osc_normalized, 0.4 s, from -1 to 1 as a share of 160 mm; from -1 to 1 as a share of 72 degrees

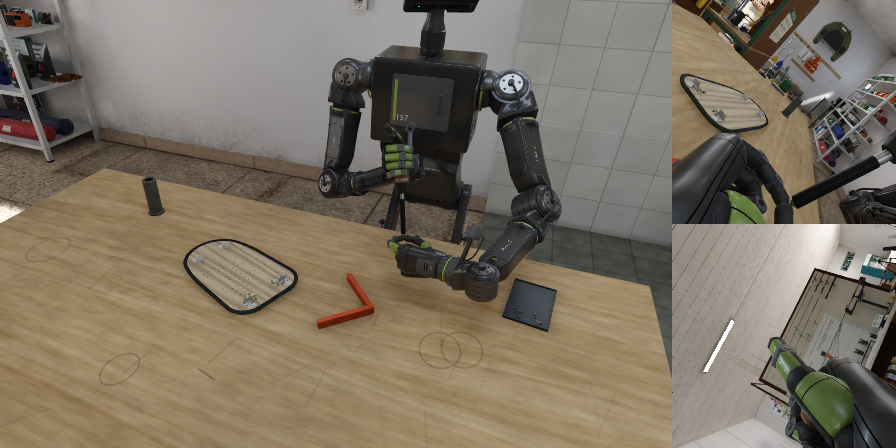R 405 62 323, 60 64 48, 63 -75 21, 0, tips 66 95 80, 21 32 67, 6 29 60, -11 27 59, -29 44 74. L 432 58 114, -83 -54 -13, -54 84 -4, 0, tips 18 -41 106, 19 -53 107, 7 -44 67, -10 -41 59, -22 -41 54. Base. Camera 1330 255 728, -78 -32 -54, -38 93 0

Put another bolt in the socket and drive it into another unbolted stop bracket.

[-0.001, 0.000, 0.000, 0.000, 0.000, 0.000, 1.00, 0.000, 0.000, 0.000, 0.000, 0.000, 0.000, 0.000, 0.000, 0.000, 0.000, 0.000, 0.000, 0.000, 0.000, 0.000, -0.004, 0.000, 0.005, -0.018, -0.010, 0.047, 1.00, 0.000, 0.000, 0.000, 0.000, 0.000, 0.000, 0.000, 0.000, 0.000, 0.000, 0.000, 0.000, 0.000, 0.000, 0.000, 0.000, 0.000, 0.000]
